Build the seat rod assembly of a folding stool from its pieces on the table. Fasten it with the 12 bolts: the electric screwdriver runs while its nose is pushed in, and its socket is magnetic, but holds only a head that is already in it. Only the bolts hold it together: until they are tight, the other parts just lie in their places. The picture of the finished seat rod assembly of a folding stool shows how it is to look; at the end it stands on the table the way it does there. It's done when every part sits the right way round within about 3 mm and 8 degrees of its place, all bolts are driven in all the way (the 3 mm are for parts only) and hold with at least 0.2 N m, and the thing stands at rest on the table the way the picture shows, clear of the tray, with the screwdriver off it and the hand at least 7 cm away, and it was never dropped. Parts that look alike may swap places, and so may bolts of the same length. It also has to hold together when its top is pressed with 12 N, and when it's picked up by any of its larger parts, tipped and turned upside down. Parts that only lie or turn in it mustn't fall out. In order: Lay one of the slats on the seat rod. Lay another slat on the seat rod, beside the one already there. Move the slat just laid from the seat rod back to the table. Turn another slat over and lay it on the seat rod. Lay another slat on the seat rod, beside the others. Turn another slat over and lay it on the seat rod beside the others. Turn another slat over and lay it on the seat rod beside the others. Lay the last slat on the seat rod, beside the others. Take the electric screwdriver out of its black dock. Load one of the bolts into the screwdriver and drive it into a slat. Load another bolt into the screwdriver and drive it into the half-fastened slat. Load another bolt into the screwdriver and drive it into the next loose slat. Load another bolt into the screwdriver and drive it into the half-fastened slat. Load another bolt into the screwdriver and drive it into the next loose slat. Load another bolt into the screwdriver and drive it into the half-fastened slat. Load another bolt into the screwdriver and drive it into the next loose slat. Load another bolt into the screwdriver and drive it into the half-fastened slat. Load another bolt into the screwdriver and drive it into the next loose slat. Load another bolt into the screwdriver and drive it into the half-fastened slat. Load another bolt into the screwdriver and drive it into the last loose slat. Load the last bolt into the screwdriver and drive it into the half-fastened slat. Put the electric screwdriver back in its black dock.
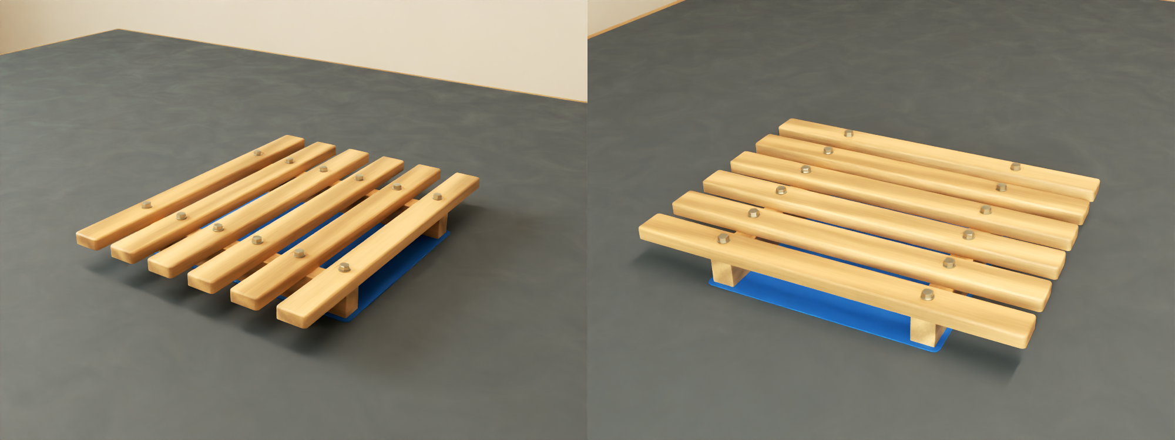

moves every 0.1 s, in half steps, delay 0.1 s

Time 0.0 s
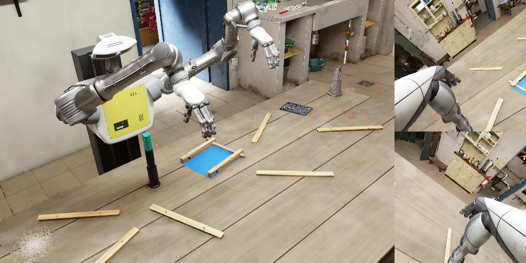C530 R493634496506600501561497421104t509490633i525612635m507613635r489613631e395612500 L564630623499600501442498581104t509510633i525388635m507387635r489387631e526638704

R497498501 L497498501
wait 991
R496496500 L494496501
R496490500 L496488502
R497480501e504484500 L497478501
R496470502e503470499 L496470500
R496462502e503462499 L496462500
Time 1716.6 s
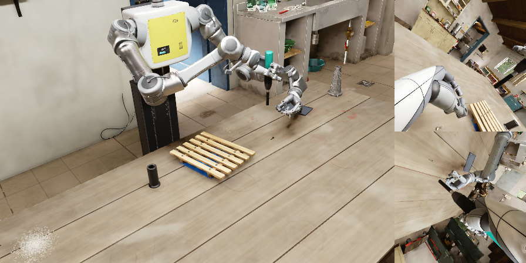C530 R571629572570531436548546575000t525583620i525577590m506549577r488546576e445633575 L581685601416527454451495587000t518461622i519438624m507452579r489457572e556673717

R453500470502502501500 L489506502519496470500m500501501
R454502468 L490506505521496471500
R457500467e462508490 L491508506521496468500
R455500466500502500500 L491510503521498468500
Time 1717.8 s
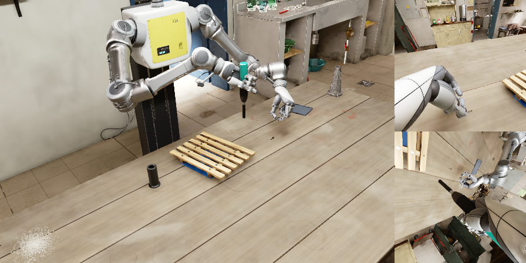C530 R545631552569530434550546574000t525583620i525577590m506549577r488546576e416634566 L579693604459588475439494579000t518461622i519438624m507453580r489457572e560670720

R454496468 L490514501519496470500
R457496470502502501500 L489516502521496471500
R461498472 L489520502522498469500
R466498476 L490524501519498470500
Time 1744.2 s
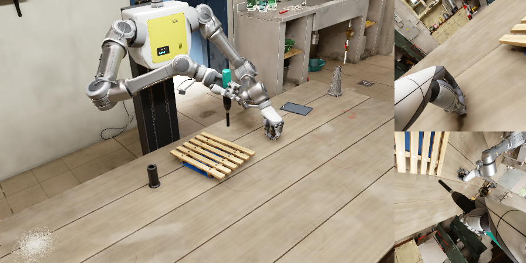C530 R527632538568531434550546573000t525583620i525577590m506549577r488546576e398629564 L574717603499600501441499581000t519455621i520442622m507453572r489456564e554673710

L501488503t500493497m500499497
L500482500t500493497r500499498
L498476499t500493497m500499499r500499499
L497468501t500493497m500499499r500499499
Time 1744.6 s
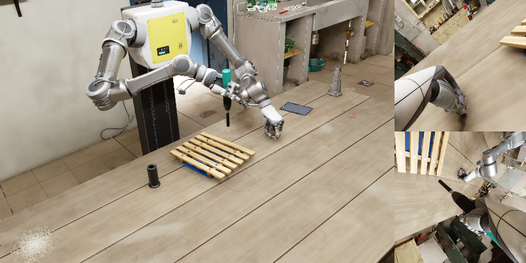C530 R527632538568531434550546573000t525583620i525577590m506549577r488546576e398629564 L575715603499600501441499581000t519455621i520442622m507452568r489455561e555673710

L497466501t500493497
L499478502t500493497
L499490502t500493497
L501496503t500493497
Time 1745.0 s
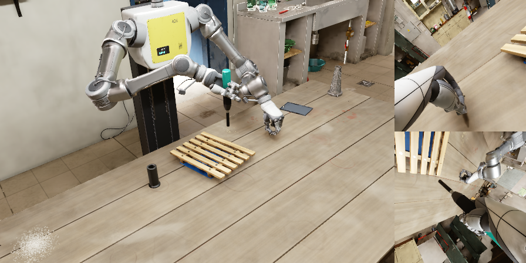C530 R527632538568531434550546573000t525583620i525577590m506549577r488546576e398629564 L574709602499600501441499581000t519455621i520442622m507451568r489454560e556672710

Lt500493497
Lt500493497
Lt500493497
Lt500493497
Lt500493497
Lt500493497
Lt500493497
Lt500493497
Lt501493497
Lt501493497
Lt501493497
Lt501493497
Lt501493497
Lt501493497
Lt501493497
Lt501493497
Lt501493497
Lt501493497
Lt501493497
Lt501493497
Lt501493497
Lt501493497
Lt501493497
Lt501493497
Lt501493497
Lt501493497
Lt501493497
Lt501493497
Lt501493497
Lt501493497
Lt501493497
Lt501493497
Lt501493497
Lt501493497
Lt501493497
Lt501493497
Lt501493497
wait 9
Li501506498
hold
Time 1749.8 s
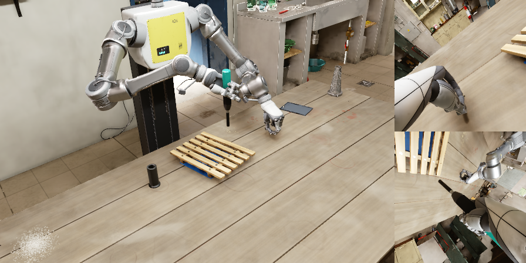C530 R527632538568531434550546573000t525583620i525577590m506549577r488546576e398629564 L574709602499600501441499581000t519455621i520442622m507451567r489454560e556671710

hold
Lt501492496
Lt501492496
Lt501492496
Lt501492496
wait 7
R501496506 L499486502
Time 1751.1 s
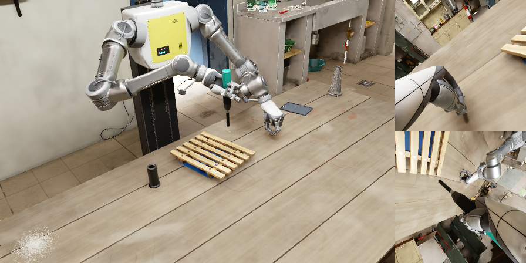C530 R527632538568531434550546573000t525583620i525577590m506549577r488546576e398629564 L574709602499600501441499581000t519455622i520443623m507451567r489454560e556671710

R506496509 L500468500
R511496512500498500500 L500448500500506493500
R517494514500496500500 L497432501498514484500e528474497
R521494519502496501500 L497428501497520479500
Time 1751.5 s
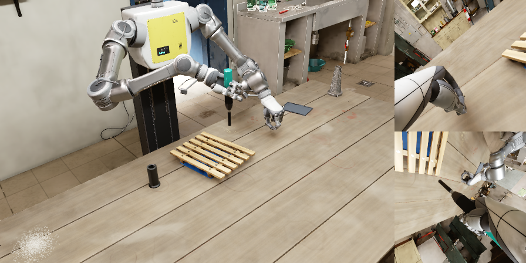C530 R529632539569530434550546574000t525583620i525577590m506549577r488546576e399630564 L575701602503600501444501583000t519455622i520443623m507451567r489454560e558670709

R526494522502496501500 L497430501497524475500
R531492525500494500500 L497436501497524475500
R535492527500494500500 L498440499497524475500
R535494530502494501500 L497446498497524475500
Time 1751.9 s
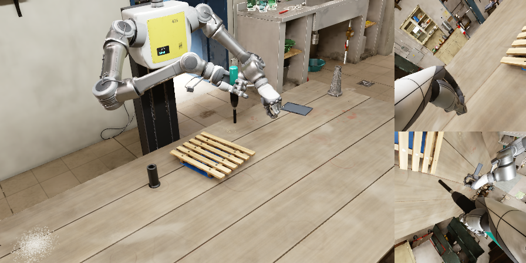C530 R535631543571530437547546575000t525583620i525577590m506549577r488546576e405629563 L575687601519598497458511590000t519455622i520443623m507451567r489454560e564664710

R535492530502492501500e540502504 L497456498497524475500
R535492530502492501500 L498466499497524475500
R535494530502494501500 L498474499497524475500
R534494532502494501500 L498480499497524475500
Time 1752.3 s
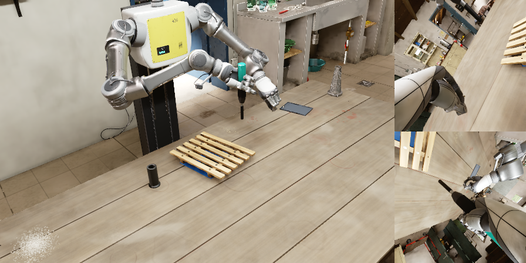C530 R544631550574531441543546578000t525583620i525577590m506549577r488546576e413630564 L575676600539591489481520596000t519455622i520443623m507451567r489454560e569659712

R536492533500492500500 L497484498496526476500
R536492533500492500500 L498488499495524475500
R536492533502492501500 L499494502496524473500
R535490530502494501500 L499498502497524475500
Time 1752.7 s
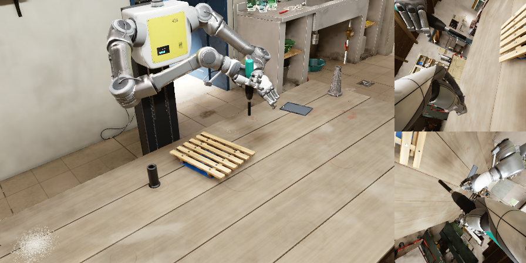C530 R553630556578530445539546580000t525583620i525577590m506549577r488546576e421629565 L576673598553582478503524597000t519455621i520443623m507451567r489454560e572656716

R535492530500494500500 L497500501497524475500
R535492530500492500500 L500500500496524473500
R535490530502492501500 L498500499495526475500
R535488530502494501500 L498500499496524476500e514486519
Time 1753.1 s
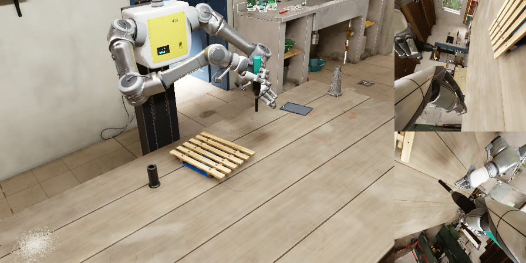C530 R562629563580530449535546582000t525583620i525577590m506549577r488546576e428628566 L576672597563569466525523594000t519455621i520443623m507451567r489454560e574654721

R534492532502494501500 L499500502497524475500
R534494529500494500500 L500500500497524475500
R533494531500494500500 L500500500497524475500
R532496532502496501500 L500498500496524473500
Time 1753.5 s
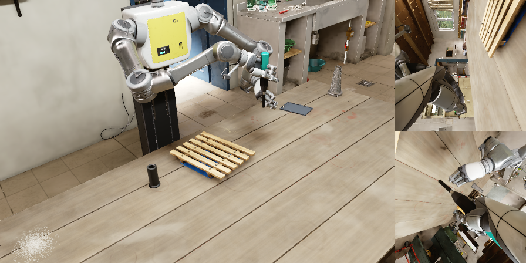C530 R570628569583530452531546583000t525583620i525577590m506549577r488546576e437626568 L576671596568556453545518587000t519455621i520443623m507451567r489454560e577652725

R532496532502496501500 L500496500496526473500
R531498534 L500496500497526475500
R527496532 L503498499497524475500
R527498532 L500498500496522476500
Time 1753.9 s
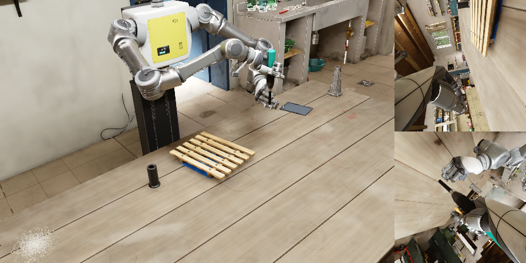C530 R578628576584531454529546584000t525583620i525577590m506549577r488546576e444625571 L576671595568541439564509577000t519455621i520443623m507451567r489454560e578650729

R525500531 L500498500497522479500
R524500530 L498496499497518482500
R522498528 L499496497497512486500
R516500522 L498496499
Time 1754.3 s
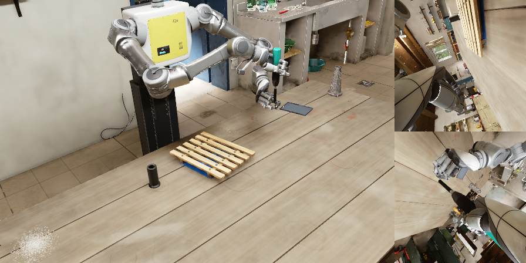C530 R584628582584531454529546584000t525583620i525577590m506549577r488546576e451625575 L575670594564529429575500567000t519455621i520443623m507451567r489454560e578650732

R511504516 L497496501501502498500
R503506509 L497496501500502500500
R497506505
R495504504
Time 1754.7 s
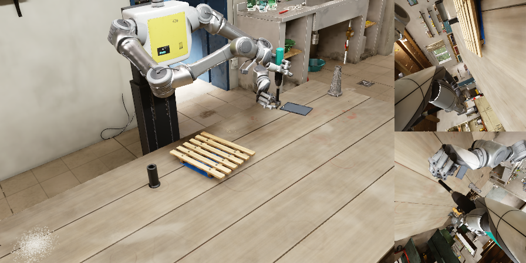C530 R587630585584531454529546584000t525583620i525577590m506549577r488546576e455626577 L575670594563528427576499565000t519455621i520443623m507451567r489454560e578650732

hold
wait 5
Li501505497
hold
hold
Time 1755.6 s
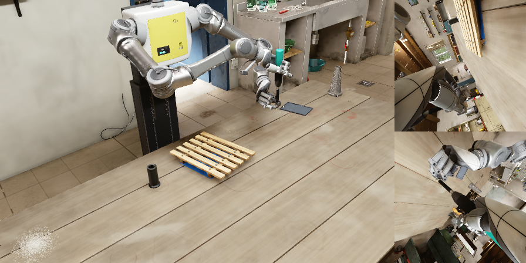C530 R587631585584531454529546584000t525583620i525577590m506549577r488546576e454626577 L575670594563528427576499565000t519455621i520443623m507451567r489454560e577650733

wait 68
Lt502492497
Lt502492497
Lt502492497
hold
R496496500
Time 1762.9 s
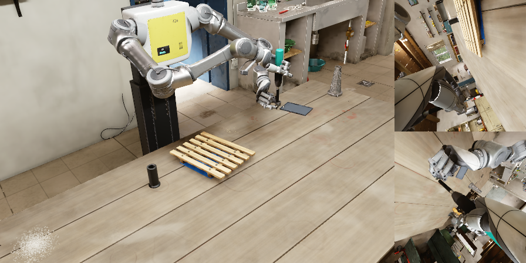C530 R587631585584531454529546584000t525583620i525577590m506549577r488546576e454626577 L576670594563528427576499565000t519455622i520442622m507451567r489454560e577650733

R492498497502508501500
R487500494500518500500e506526516
R485502493500524500500
R487504494500526500500
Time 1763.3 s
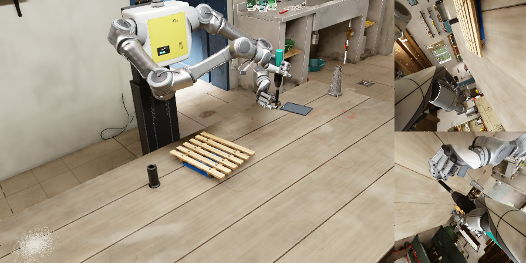C530 R586631584580530448536546581000t525583620i525577590m506549577r488546576e455629579 L576670594563528427576499565000t519455622i520442622m507451567r489454560e577650733

R489504495500526500500
R487504494500524500500
R486502496500524500500
R486504496502524501500
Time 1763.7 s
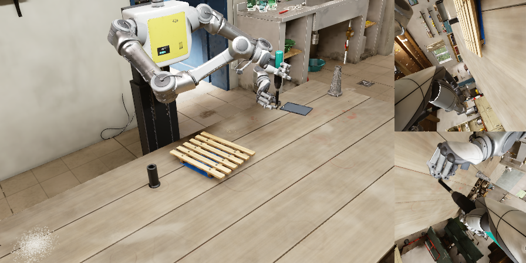C530 R583633582569530434550546573000t525583620i525577590m506549577r488546576e456635583 L576670594563528427576499565000t519455622i520442622m507451567r489454560e577650733

R491504499502518501500
R496502500
R497500501
R499500502
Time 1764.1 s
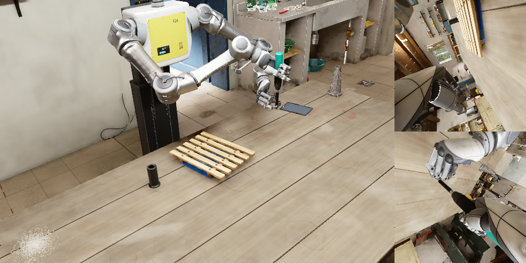C530 R582634581562531427557546568000t525583620i525577590m506549577r488546576e458638586 L576670594563528427576499565000t519455622i520442622m507451567r489454560e577650732

R500498504 Lt502493496
R498498506 Lt502493496
R497498508 Lt502493496
R494498506
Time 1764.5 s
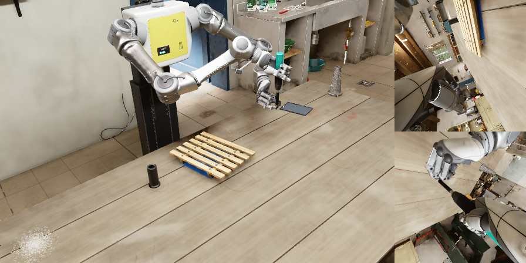C530 R583634581562531427557546568000t525583620i525577590m506549577r488546576e458638586 L576670594563528427576499565000t519455621i520442622m507451567r489454560e577650732

R492498505
R492496502 Lt502492497
R491496499
R492496497 L497498501
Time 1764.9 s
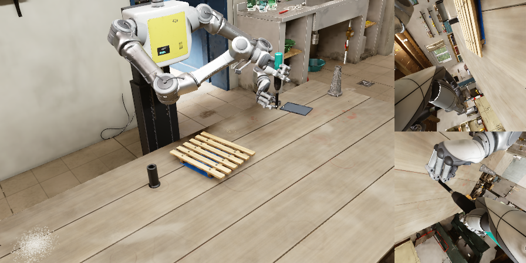C530 R582635582562530427557546568000t525583620i525577590m506549577r488546576e458638586 L575669594563528427576499565000t519455621i520442622m507451567r489454560e577650733

R495496497
R498496496
R499496497
R500496500
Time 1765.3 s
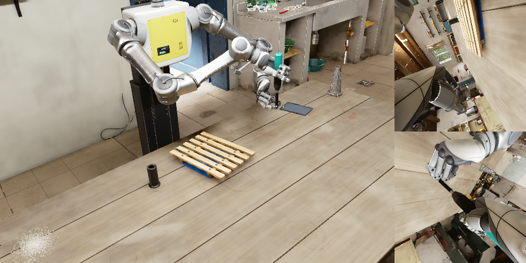C530 R582635581562530427557546568000t525583619i525577590m506549577r488546576e458638586 L575670594563528427576499565000t519454621i520442623m507451567r489454560e577650732

R501496503
R500496504
R494496506
R492496505
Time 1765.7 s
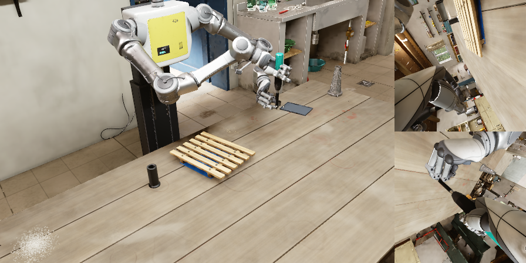C530 R583635581562531427557546568000t525583619i525577590m506549577r488546576e458638586 L576670594563528427576499565000t519454622i519442623m507451567r489454560e577650732

R493496503500496500500
R494496501502492501500
R498498499503488499500
R501496498503488499500
